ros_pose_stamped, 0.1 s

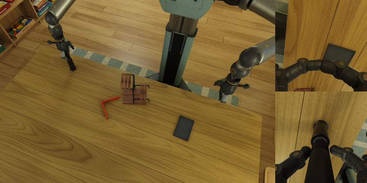R 422 -677 142, 0 0 -100, -94 -34 0, 29, tips 0 -25 144, 23 78 145, 0 22 145, -23 78 145. L 454 342 262, -1 0 -100, 98 19 -1, 0, tips 0 7 127, 23 -88 141, 0 -4 130, -23 -80 144. Base. Camera 1106 123 1143, -50 -20 -85, -37 93 0
right_pose: {position: {x: 0.4224, y: -0.6770, z: 0.1415}, orientation: {x: -0.818, y: 0.575, z: 0.000, w: 0.002}}
right_gripper: {position: 0.0294}
right_thumb: {thumb_x: 0.0000, thumb_y: -0.0253, thumb_z: 0.1444}
right_index: {index_x: 0.0230, index_y: 0.0784, index_z: 0.1453}
right_middle: {middle_x: 0.0000, middle_y: 0.0219, middle_z: 0.1448}
right_ring: {ring_x: -0.0230, ring_y: 0.0776, ring_z: 0.1450}
left_pose: {position: {x: 0.4544, y: 0.3419, z: 0.2618}, orientation: {x: -0.638, y: -0.770, z: 0.002, w: 0.001}}
left_gripper: {position: 0.0000}
left_thumb: {thumb_x: 0.0000, thumb_y: 0.0070, thumb_z: 0.1275}
left_index: {index_x: 0.0230, index_y: -0.0881, index_z: 0.1406}
left_middle: {middle_x: 0.0000, middle_y: -0.0044, middle_z: 0.1297}
left_ring: {ring_x: -0.0230, ring_y: -0.0797, ring_z: 0.1438}
base: {forward: 0.0000, left: 0.0000, turn_left: 0.000}

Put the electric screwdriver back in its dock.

right_pose: {position: {x: 0.4223, y: -0.6771, z: 0.1507}, orientation: {x: -0.818, y: 0.575, z: 0.000, w: 0.003}}
right_gripper: {position: 0.0380}
right_thumb: {thumb_x: 0.0000, thumb_y: -0.0296, thumb_z: 0.1444}
right_index: {index_x: 0.0230, index_y: 0.0921, index_z: 0.1374}
right_middle: {middle_x: 0.0000, middle_y: 0.0259, middle_z: 0.1457}
right_ring: {ring_x: -0.0230, ring_y: 0.0915, ring_z: 0.1376}
left_pose: {position: {x: 0.4546, y: 0.3419, z: 0.2619}, orientation: {x: -0.638, y: -0.770, z: 0.003, w: 0.001}}
left_thumb: {thumb_x: 0.0000, thumb_y: 0.0050, thumb_z: 0.1266}
left_index: {index_x: 0.0230, index_y: -0.0909, index_z: 0.1384}
left_middle: {middle_x: 0.0000, middle_y: -0.0006, middle_z: 0.1271}
left_ring: {ring_x: -0.0230, ring_y: -0.0807, ring_z: 0.1437}
base: {forward: 0.0001, left: 0.0000, turn_left: 0.000}
